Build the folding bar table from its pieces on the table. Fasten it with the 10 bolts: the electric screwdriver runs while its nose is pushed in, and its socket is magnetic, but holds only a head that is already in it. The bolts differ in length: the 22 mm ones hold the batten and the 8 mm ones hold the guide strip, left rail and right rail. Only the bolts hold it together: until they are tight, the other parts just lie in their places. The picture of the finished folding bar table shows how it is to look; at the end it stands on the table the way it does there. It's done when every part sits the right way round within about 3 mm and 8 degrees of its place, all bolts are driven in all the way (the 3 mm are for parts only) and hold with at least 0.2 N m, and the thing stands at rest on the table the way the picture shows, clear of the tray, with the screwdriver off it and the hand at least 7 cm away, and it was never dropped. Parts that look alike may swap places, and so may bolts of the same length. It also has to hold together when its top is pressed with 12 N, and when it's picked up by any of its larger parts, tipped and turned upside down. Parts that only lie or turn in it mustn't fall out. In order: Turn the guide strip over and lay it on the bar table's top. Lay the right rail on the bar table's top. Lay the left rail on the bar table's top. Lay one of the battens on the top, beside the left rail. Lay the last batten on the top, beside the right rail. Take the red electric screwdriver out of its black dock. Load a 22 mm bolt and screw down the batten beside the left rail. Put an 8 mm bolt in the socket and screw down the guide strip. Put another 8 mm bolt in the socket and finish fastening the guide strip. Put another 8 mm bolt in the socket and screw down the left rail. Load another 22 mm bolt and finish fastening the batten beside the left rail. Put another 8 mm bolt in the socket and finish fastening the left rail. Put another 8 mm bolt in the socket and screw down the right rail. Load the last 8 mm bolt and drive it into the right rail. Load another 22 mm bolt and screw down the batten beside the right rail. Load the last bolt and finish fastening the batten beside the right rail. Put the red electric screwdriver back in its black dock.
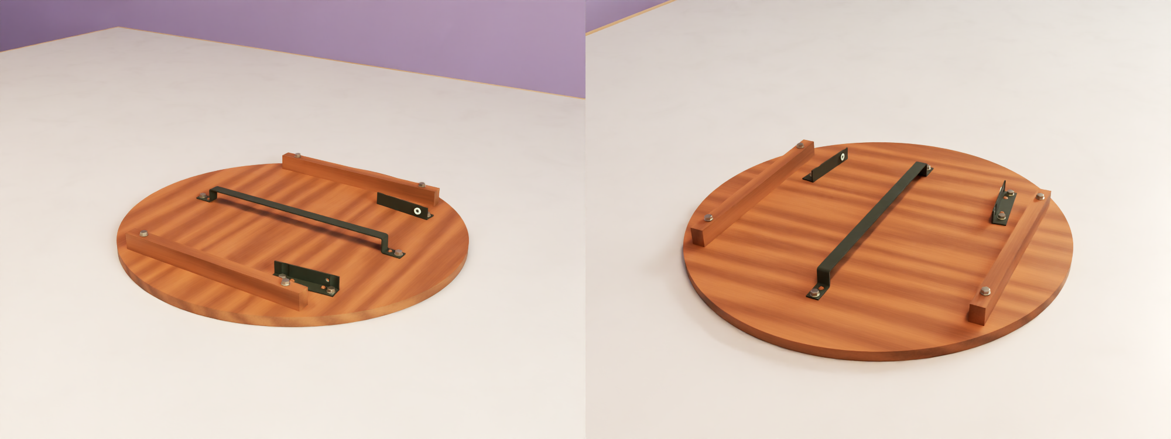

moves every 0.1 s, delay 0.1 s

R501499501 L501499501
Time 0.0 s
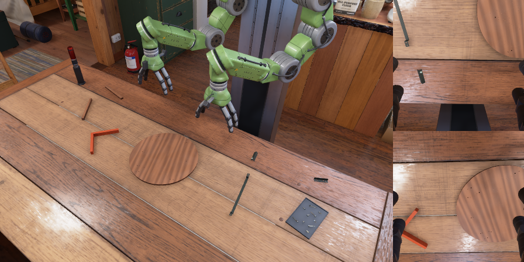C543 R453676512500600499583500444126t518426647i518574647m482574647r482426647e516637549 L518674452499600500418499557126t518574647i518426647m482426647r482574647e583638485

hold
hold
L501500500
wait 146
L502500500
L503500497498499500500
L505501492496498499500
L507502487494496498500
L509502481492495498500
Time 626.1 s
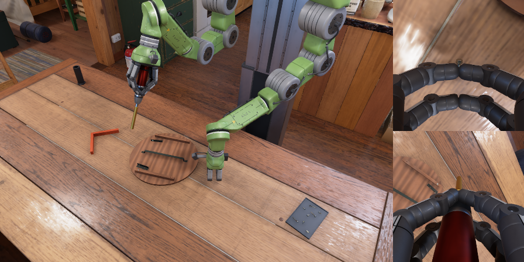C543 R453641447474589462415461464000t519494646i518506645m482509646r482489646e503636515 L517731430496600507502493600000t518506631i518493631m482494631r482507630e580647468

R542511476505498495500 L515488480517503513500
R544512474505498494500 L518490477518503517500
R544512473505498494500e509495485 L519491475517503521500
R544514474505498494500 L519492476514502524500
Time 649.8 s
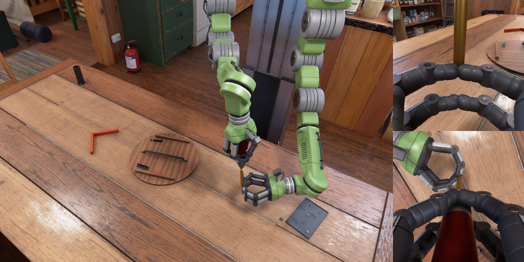C543 R536669398513599496415509448000t519494646i518506645m482509646r482489646e525622476 L540710396401511500500505600000t518506630i518493631m482495630r482506630e604660461

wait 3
Lt500494496m500511494r500489494
Lt500495497i499510494m500509495r500491495
Lt500496498i499508495m500507496r500492496
Lt500497498i499507495r500493496
L499500501i499507496m500506497r500494497
Li499506496m500505497r500495497
L500501502i499506496
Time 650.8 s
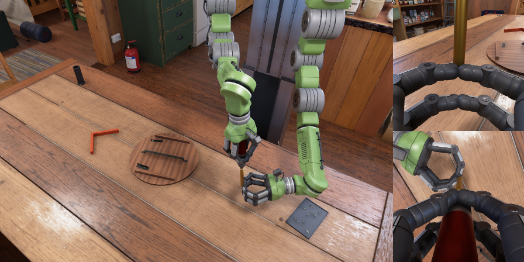C543 R536669398513599496415509449000t519494646i518506645m482509646r482489646e525622476 L539710395401510500500505600000t518506630i518493631m482495630r482506630e604660461

L501503502t500498499
L501505501i499505497r500495498
L500506501i499505497m500504498
L500506501
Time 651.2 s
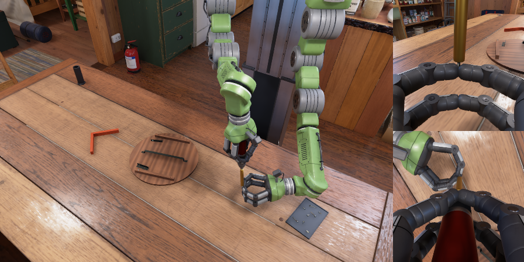C543 R536668398513599496415509449000t519494646i518506645m482509646r482489646e525622476 L540712395401510500500505600000t518505630i518495630m482495630r482506630e604661460

L500505501t500498499
L501503500
hold
L500500502
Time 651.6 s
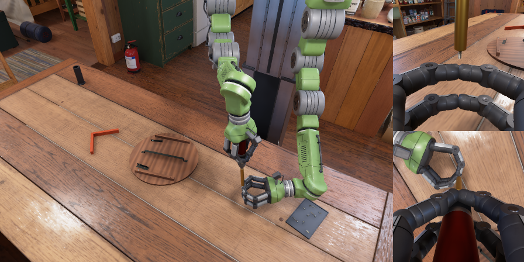C543 R536668398513599496415509449000t519494646i518506645m482509646r482489646e525622476 L540714395401510500500505600000t518505630i518495630m482494631r482506631e604661459

hold
Li500503499
hold
hold
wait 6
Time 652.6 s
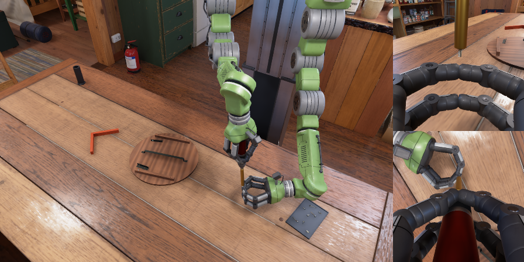C543 R536668398513599496415509449000t519494646i518506645m482509646r482489646e525622476 L540714395401511500500505600000t518505630i518495630m482494631r482506631e604661459

hold
hold
hold
hold
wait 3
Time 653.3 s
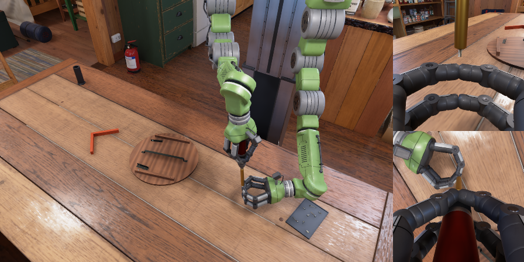C543 R536668398513599496415509449000t519494646i518506645m482509646r482489646e525622476 L540714395401511500500505600000t518505630i518495630m482494631r482506631e604661459

hold
hold
hold
hold
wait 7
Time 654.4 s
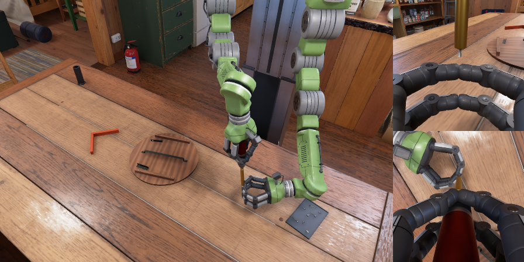C543 R536668398513599496415509449000t519494646i518506645m482509646r482489646e525622476 L540714395401511500500505600000t518505630i518495630m482494631r482506631e604661459

hold
R498499502 L501499501
R495499505 L503499500500500499500t500500499i500500499m500502498r500498498
R490500509500501500500 L506500499499501497500t500503500i500497500m500498499r500502499
R483502514501503501500 L510499497499501493500t500505501i500495501m500496500r500504500
R475504520501504501500 L514499495498502490500i500495501m500496500
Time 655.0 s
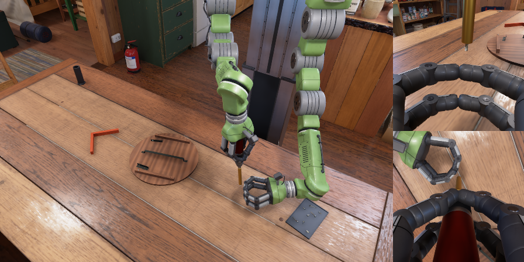C543 R532669401512599496414509450000t519494646i518506645m482509646r482489646e524623479 L542715394401515501501506600000t518508630i518493630m482492630r482508630e605661459

R467505526501504501500 L519499493498502487500
R461506530501505501500e485514522 L524500490498502485500t500501500
R458507533501505501500 L526501489498502483500
R456508534501505502500 L527501489498503482500
